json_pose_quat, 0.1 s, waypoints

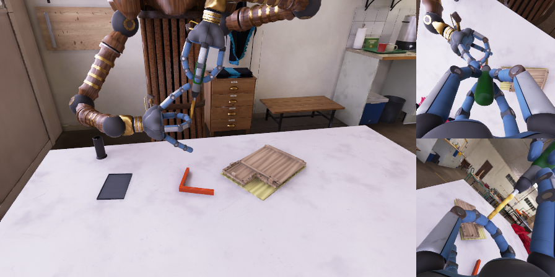R 596 3 229, 0 100 1, 100 0 0, 0, tips 0 -7 163, 133 0 167, 0 8 163, -133 0 168. L 598 34 397, 3 -23 -97, -97 25 -8, 30, tips 0 25 178, 26 0 178, 1 -24 178, -23 0 178. Base. Camera 1467 -108 629, -86 18 -48, 19 98 1
{"right": {"position": [0.596, 0.003, 0.229], "rotation": [0.501, -0.498, -0.497, -0.504], "gripper": 0.000, "thumb": [0.000, -0.007, 0.163], "index": [0.133, 0.000, 0.167], "middle": [0.000, 0.008, 0.163], "ring": [-0.133, 0.000, 0.168]}, "left": {"position": [0.598, 0.034, 0.397], "rotation": [0.060, 0.605, -0.788, 0.099], "gripper": 0.030, "thumb": [0.000, 0.025, 0.178], "index": [0.026, 0.000, 0.178], "middle": [0.001, -0.024, 0.178], "ring": [-0.023, 0.000, 0.178]}, "base": [0.000, 0.000, 0.000]}

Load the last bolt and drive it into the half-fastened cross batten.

{"right": {"position": [0.596, 0.003, 0.231], "rotation": [0.502, -0.497, -0.496, -0.505], "thumb": [0.000, -0.004, 0.160], "index": [0.133, 0.000, 0.168], "middle": [0.000, 0.006, 0.162], "ring": [-0.132, 0.000, 0.168]}, "left": {"position": [0.596, 0.034, 0.398], "rotation": [0.072, 0.705, -0.699, 0.091], "gripper": 0.014, "thumb": [0.004, -0.002, 0.161], "index": [-0.018, 0.004, 0.148], "middle": [0.000, 0.015, 0.151], "ring": [0.006, -0.001, 0.160]}, "base": [0.000, 0.001, 0.000]}
